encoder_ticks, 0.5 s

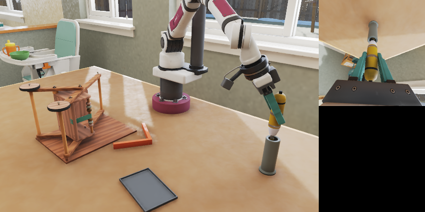R joints -61 43 74 16 67 -104, 160 522 938, -32 38 -87, -77 -64 0, 32. Camera 865 758 1261, -66 -64 -40, -69 72 0
1354,2539,2885,2229,2806,860,32

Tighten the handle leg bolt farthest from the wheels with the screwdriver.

1362,2488,2761,2109,2993,916,1
